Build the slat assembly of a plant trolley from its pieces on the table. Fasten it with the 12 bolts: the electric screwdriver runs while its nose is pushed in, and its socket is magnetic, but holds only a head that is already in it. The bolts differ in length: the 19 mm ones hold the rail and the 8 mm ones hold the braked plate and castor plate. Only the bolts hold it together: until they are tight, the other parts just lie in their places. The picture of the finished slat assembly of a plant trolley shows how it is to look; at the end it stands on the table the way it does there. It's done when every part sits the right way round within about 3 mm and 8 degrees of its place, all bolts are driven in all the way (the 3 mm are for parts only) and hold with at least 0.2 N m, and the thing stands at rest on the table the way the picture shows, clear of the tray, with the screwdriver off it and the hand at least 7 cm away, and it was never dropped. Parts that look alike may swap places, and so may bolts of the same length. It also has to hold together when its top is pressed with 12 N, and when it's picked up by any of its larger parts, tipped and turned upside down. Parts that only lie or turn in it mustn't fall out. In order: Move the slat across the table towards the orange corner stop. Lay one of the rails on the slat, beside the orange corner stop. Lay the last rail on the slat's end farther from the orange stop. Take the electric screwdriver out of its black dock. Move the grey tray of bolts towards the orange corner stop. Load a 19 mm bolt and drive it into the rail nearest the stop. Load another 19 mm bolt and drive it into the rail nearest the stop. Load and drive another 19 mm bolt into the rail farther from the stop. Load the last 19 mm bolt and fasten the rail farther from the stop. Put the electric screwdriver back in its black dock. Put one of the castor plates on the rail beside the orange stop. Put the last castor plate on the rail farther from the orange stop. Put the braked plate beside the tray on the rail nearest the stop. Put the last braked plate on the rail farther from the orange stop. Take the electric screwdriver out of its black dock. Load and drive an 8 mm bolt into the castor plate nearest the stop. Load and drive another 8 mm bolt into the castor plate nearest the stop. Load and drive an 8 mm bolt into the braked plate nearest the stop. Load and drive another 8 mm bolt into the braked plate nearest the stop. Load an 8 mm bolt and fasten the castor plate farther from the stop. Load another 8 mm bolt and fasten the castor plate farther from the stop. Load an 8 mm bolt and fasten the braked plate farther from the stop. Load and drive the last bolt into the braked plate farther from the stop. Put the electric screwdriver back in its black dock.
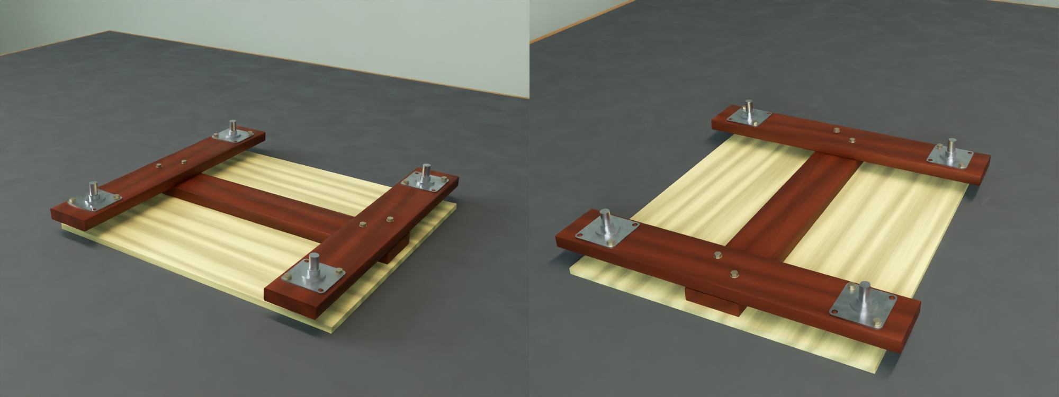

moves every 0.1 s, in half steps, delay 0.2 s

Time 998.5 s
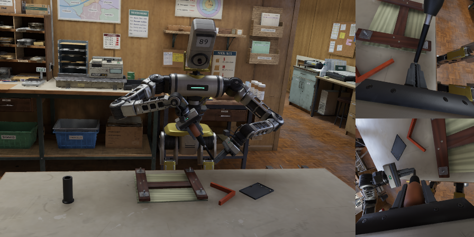C516 R534631635557582506419558489034e435606649 L557664637434575494490500600002e642623694

R506510502
R504508501
L490490500498502513500
R503506499 L490492500498500525500
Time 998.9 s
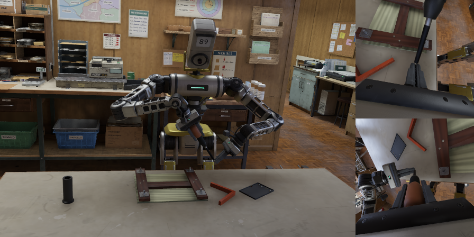C516 R535632635558581507419558489034e436607648 L557664637434575494490500600002e642623694

L490494500496500531500
L491494499495500533500
L492492497496500527500
hold
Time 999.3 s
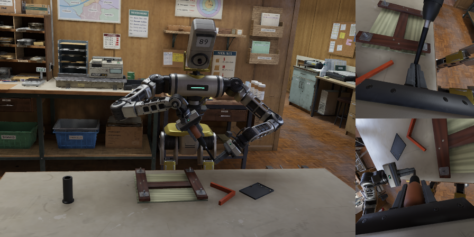C516 R535633635557582507419558489034e436607648 L557664637426567493490500600002e643625698

R500500500
R494492501
R494490501
R497494501
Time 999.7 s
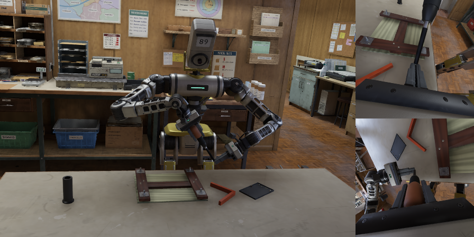C516 R535632635557582506419558489034e436607648 L557664637419559492490500600002e642626700

hold
hold
hold
R500500500
hold
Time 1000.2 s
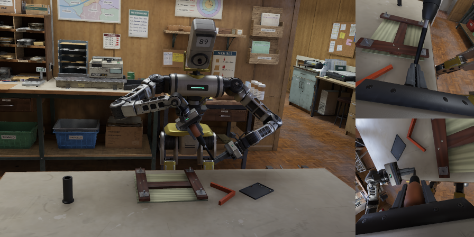C516 R534631635557582506419558489034e435606648 L556663637419558492490500600002e642626700

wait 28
L497502501500500500514
hold
L500500500
hold
L504500501
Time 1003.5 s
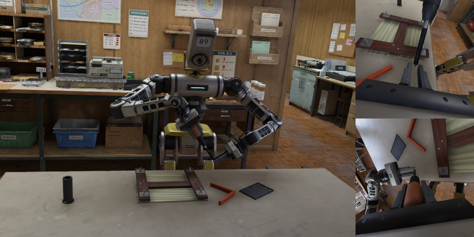C516 R534631635557582506419558489034e435607649 L556663637419558492490500600016e642626700

L506498502
R497496501499500502500 L513494502
R494492501499500504500 L527490499499500497500
R489494502499500512500 L546492493500502490503
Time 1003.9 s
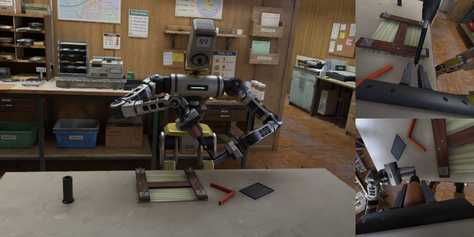C516 R534631635557582506419558489034e435607649 L556663637419558492490500600016e642626700

R483498503499500523500 L562500487499504480500
R476502503497500537500 L577514480500504471495
R472506505493500549500 L588526473502506462500
R469508506493500553500 L595532468502506458500
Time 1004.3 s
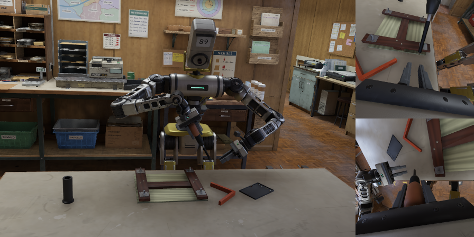C516 R532631635549587505414549489034e437604646 L565662636423564493492501600019e646622701

R472508505495500550500 L597532464502506455500
R478506504497500539500e546468476 L597532464500508454500
R484504501498500528500 L597532464500508454500
R490500500499500516500e516478491 L597532467500506454503
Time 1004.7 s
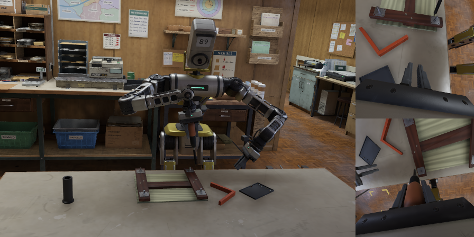C516 R526633637514599502402514487034e448597639 L585668629445583496496502600013e647617696

L596530469502506455500
L592528471500506457496
L581524473500506461500
L562518477500506468500
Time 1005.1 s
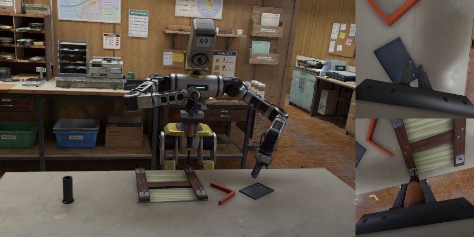C516 R523633637500600501401500487034e452592636 L606675622475597499503502600016e645614689

L541512482500504478500
L525508488501502488500
L511504495
hold
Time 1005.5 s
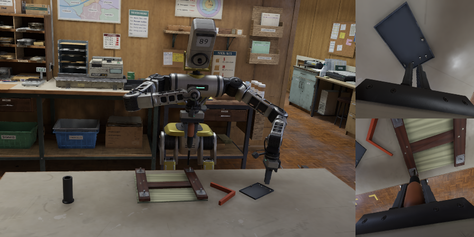C516 R523633637500600501401500487034e452592636 L620679617498600500507500600011e643613685

hold
hold
hold
hold
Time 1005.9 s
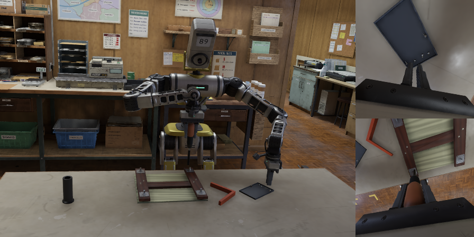C516 R523633637500600501401501487034e452592636 L621680616500600500507500600011e643613684

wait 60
L498502499
L496508499
L490514500
L484520501498502499500
L484522501
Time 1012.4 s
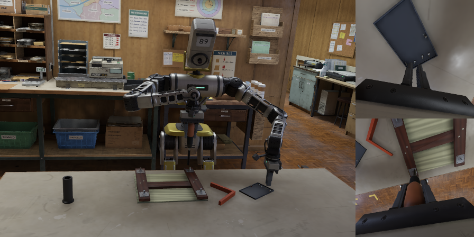C516 R523633637500600501401501487034e452592636 L621681616500600500507500600011e642613684

L493520500
L498514499
L499512502
L499510502
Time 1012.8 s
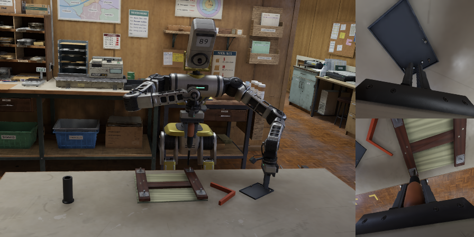C516 R523633637500600501401501487034e452592636 L618685616500600500508500600011e641615683

L500508500
hold
hold
hold
hold
